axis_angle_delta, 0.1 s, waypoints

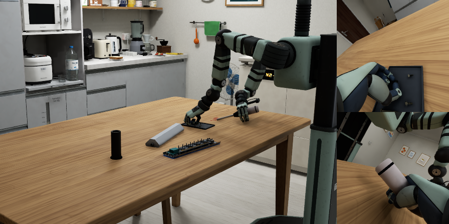R 335 -50 781, -49 32 -81, -24 84 48, 0, tips 12 41 100, 18 42 103, 4 30 97, -10 36 99. L 530 170 761, 18 -21 -96, -64 -77 5, 0, tips 14 -30 91, 15 -49 91, 6 -36 62, -9 -34 55. Base. Camera -757 1889 1326, 63 -75 -23, -76 -65 1

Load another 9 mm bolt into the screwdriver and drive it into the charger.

right position: 0.1 0.0 0.1; rotation: -0.87 0.42 -0.27 0.2; thumb: 0.9 2.3 -1.3; index: -0.2 -2.3 -1.6; middle: 0.0 -0.2 -0.1; ring: 0.1 -0.1 0.0
left position: -0.1 -0.1 -0.3; rotation: -0.45 0.12 0.89 0.7; gripper: 0.0; thumb: 0.0 -0.6 0.0; index: 0.0 0.5 0.0; middle: 0.0 0.0 -0.1; ring: 0.0 0.0 0.0
base: 0.0 -0.1 0.0
